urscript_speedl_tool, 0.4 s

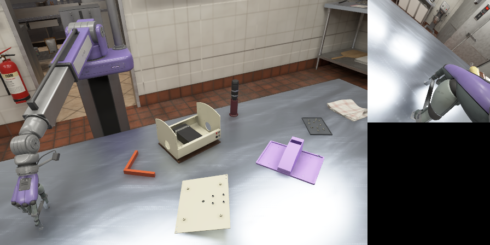R -525 674 554, -1 100 0, 15 0 -99, 46, tips 15 1 122, 15 92 122, 7 33 70, -8 28 64, -17 31 56. Base. Camera 711, -3 53 84, 100 6 0

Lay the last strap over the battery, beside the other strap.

speedl(in_tool([0.012, -0.005, -0.041, 0.00, 0.00, -0.04]), a=5)
rq_move(171)
set_thumb([0.000, 0.000, 0.000])
set_index([0.000, 0.000, 0.000])
set_middle([0.000, 0.000, 0.000])
set_ring([0.000, 0.000, 0.000])
set_little([0.000, 0.000, 0.000])
set_base([0.000, 0.000, 0.000])
